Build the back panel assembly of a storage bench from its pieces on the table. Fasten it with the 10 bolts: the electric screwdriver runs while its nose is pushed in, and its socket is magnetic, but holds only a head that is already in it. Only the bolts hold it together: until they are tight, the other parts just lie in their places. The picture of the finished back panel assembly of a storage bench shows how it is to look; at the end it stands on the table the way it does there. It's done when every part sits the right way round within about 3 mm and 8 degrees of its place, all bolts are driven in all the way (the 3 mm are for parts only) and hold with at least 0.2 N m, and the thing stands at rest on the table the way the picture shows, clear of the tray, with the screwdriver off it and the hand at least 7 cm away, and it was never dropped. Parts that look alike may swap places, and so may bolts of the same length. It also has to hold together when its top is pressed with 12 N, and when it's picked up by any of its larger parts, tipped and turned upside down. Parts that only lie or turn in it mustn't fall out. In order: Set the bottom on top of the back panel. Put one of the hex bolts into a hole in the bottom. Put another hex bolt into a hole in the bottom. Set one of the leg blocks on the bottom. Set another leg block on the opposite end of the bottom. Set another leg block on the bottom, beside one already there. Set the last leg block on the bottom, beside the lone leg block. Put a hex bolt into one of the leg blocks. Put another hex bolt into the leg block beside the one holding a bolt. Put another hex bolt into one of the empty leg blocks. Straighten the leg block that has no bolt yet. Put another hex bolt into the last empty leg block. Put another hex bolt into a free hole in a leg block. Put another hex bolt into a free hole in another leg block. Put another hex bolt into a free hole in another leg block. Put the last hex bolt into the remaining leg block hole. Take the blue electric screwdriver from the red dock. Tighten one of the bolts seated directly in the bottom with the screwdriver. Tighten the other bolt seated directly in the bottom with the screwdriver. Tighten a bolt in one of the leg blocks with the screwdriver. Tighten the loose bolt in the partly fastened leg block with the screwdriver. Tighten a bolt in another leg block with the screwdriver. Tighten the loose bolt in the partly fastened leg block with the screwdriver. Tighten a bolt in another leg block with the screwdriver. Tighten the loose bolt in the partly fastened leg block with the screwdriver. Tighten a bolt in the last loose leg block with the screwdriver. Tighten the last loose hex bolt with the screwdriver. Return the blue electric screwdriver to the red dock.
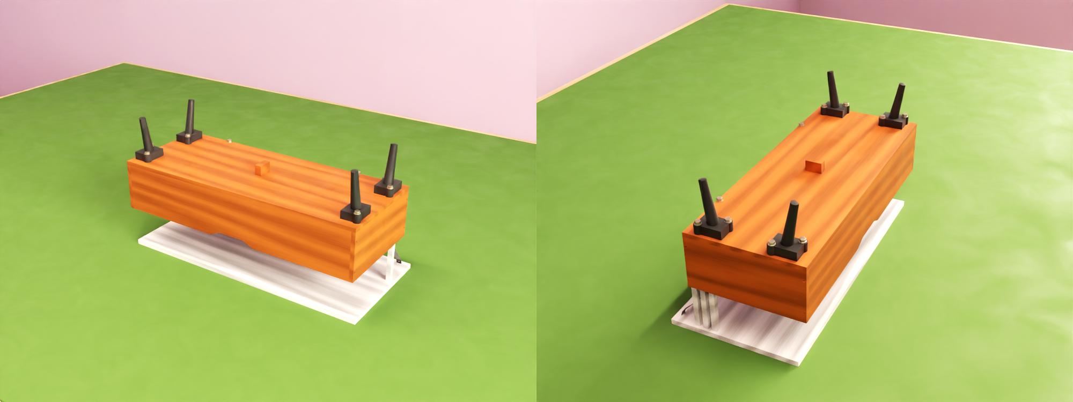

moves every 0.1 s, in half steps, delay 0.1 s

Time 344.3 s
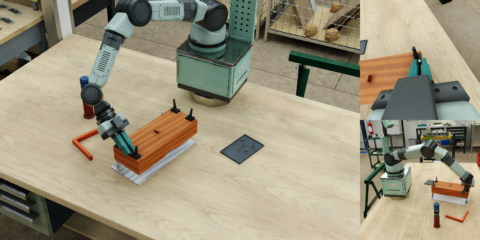C537 R459776571556566450435498424011e459687654

hold
hold
hold
hold
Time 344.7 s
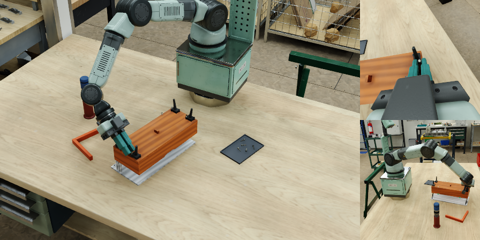C537 R459776571556566450435498424011e459687654

hold
hold
hold
hold
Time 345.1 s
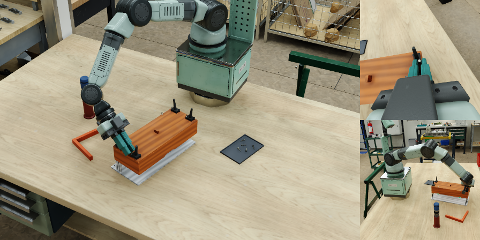C537 R459776571556566450435498424011e459687654

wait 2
R500498500
R498496499
R498496499
R499496502
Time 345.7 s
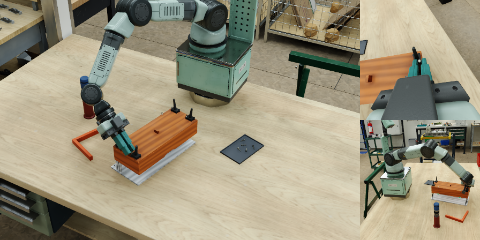C537 R459776571556566450435498424011e459687654

R499496502
R500496500
R498494499
R498492499
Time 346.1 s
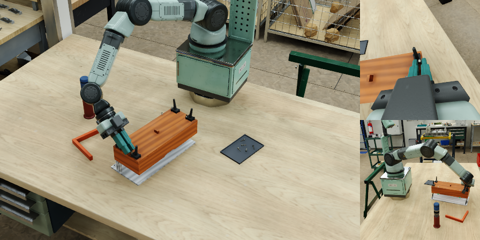C537 R459775571556566450435498424011e460686655

R498492501
R498492501
R497490503
R497492503
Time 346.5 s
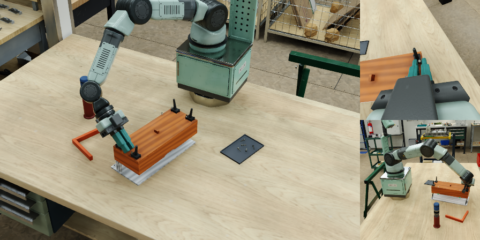C537 R459774571556566450435498424011e460685655

R499496502
R500498500
hold
hold
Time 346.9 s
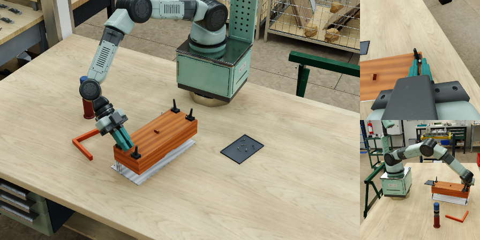C537 R458772572556566450435498424011e460684656

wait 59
R500496500
R495480503503502503500
R489466507507506506529e521458500
R488468507514510515500
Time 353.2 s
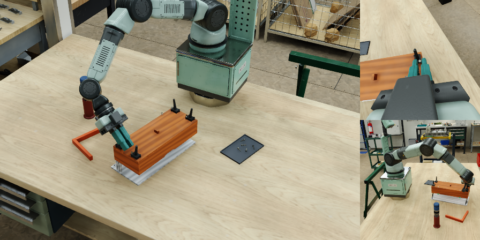C537 R458771572555567450434498425011e460682656

R489480507523514520500
R489486507527516521500
R489486509527516521500
R490488512527516521500
